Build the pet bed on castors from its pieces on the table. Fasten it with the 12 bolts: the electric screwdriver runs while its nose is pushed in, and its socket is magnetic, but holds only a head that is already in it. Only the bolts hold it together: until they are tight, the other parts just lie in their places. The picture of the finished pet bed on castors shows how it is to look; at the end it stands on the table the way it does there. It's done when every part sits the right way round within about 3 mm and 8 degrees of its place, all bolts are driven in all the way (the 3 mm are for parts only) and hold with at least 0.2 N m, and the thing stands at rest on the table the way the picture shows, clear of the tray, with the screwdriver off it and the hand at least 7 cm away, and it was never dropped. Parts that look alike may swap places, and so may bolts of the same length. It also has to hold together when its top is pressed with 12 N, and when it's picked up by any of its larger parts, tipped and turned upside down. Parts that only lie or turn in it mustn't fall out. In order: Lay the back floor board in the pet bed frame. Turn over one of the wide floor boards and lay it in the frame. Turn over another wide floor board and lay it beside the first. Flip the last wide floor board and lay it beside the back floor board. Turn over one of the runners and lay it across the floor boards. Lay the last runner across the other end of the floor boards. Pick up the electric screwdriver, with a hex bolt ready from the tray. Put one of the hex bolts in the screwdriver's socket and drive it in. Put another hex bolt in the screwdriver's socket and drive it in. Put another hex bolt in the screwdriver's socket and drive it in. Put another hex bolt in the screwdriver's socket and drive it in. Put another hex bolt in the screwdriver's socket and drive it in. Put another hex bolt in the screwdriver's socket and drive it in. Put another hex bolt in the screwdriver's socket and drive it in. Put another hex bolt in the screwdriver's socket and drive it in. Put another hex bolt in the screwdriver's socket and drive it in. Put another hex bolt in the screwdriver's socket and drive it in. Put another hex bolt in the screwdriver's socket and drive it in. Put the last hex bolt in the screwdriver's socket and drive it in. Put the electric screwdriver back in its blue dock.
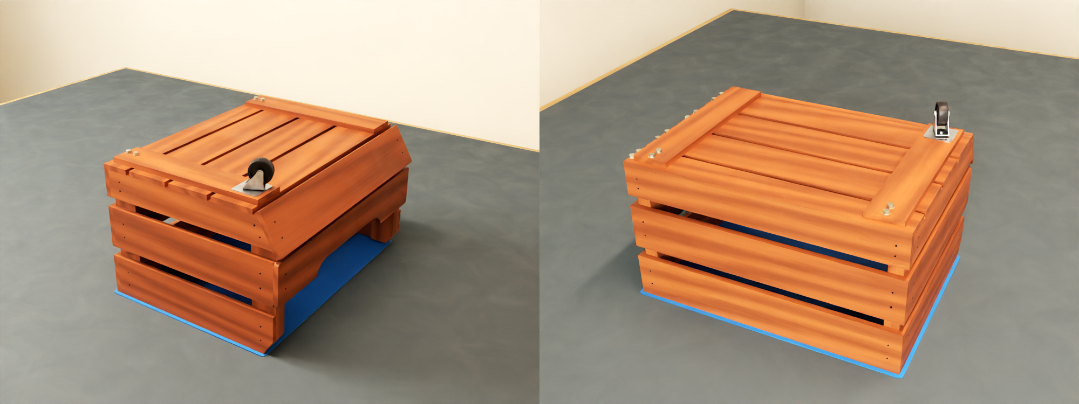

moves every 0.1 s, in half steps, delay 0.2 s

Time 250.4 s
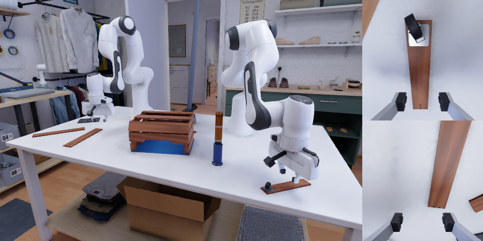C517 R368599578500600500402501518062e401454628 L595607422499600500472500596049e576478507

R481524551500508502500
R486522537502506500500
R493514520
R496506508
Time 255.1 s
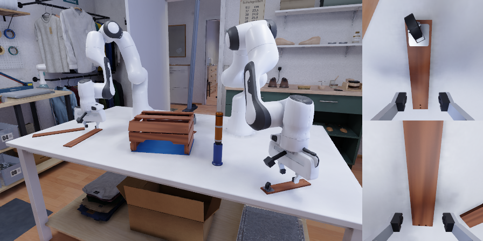C517 R358606569500600501403500524062e382463626 L595607422499600500472500596049e576478507

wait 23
R500508500
R500520500498502500500
R502528502
R502528502
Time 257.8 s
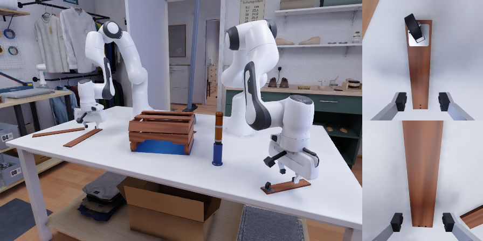C517 R358608569500600500403500525062e380464625 L595607422499600500472500596049e576478507

R502524500
R500516500
R498512500
R500510500
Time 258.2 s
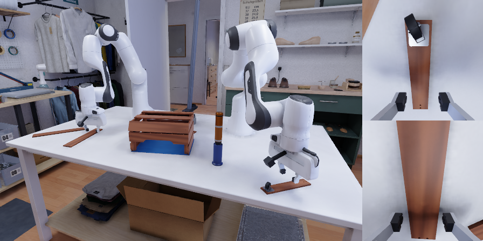C517 R358613569500600500403500525062e376467623 L595607422499600500472500596049e576478507

hold
R500502500
hold
R500500500500500500460
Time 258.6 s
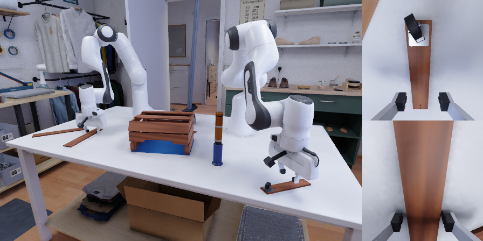C517 R358615569500600499403500525062e374468622 L595607422499600500472500596049e576478507

R500500500500500502460
R500500500500500502460
hold
hold
hold
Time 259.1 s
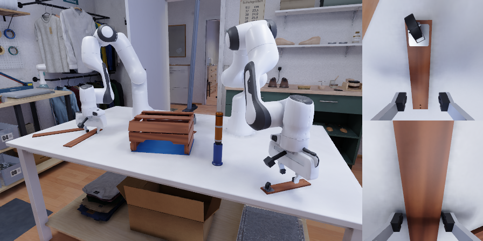C517 R358615569499600500403499525062e375468621 L595607422499600500472500596049e576478507

hold
R500500500500500498490
R500500500500500500490
R500500502500500500490
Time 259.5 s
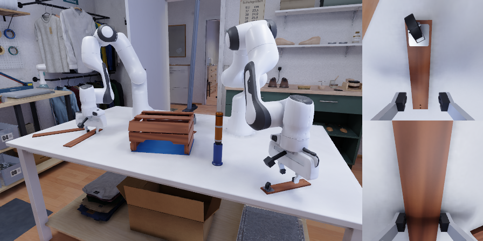C517 R358615569499600500403500525049e374468622 L595607422499600500472500596049e576478507

R500500500
hold
hold
R500500500
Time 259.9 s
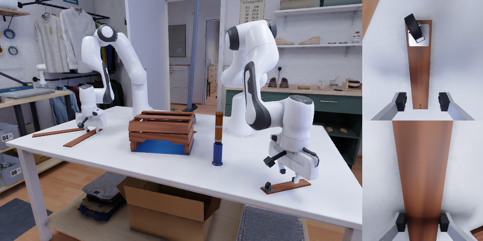C517 R358615569500600500403500525049e374468622 L595607422499600500472500596049e576478507

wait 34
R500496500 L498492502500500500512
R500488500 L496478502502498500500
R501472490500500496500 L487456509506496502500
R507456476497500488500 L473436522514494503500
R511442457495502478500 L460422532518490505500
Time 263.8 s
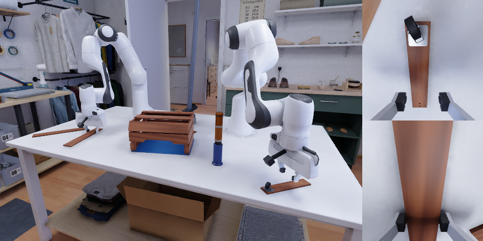C517 R358613569500600500403500525049e376467623 L595604423499600501471499596061e576476509

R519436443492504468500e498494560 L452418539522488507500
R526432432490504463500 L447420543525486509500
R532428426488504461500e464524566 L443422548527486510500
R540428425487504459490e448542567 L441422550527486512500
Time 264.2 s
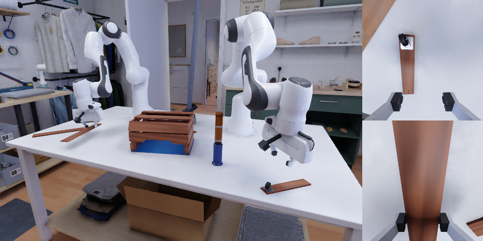C517 R361601559518598495405519526049e377465635 L586588430494599514464484592061e577467520

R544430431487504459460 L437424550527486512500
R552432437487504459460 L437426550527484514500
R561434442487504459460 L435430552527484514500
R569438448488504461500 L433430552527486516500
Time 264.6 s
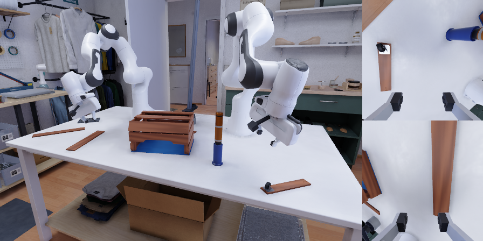C517 R370586544545588486416547526037e367473646 L574572440484594531456465583061e579461528

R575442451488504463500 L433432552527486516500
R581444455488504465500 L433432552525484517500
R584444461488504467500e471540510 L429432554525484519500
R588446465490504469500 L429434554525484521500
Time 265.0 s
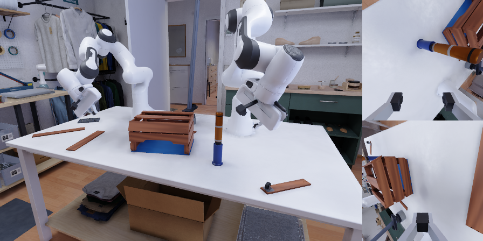C517 R384572534567571477433570523000e360483651 L560558451470584544452446569061e581457535

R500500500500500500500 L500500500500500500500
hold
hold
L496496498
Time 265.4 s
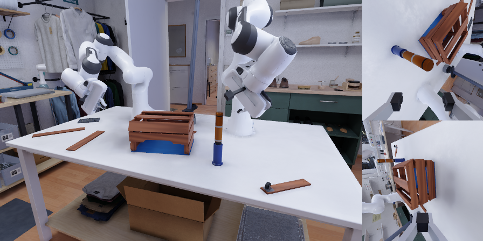C517 R391567530572564474439577521000e358484651 L554552456464580548451440563061e582456537

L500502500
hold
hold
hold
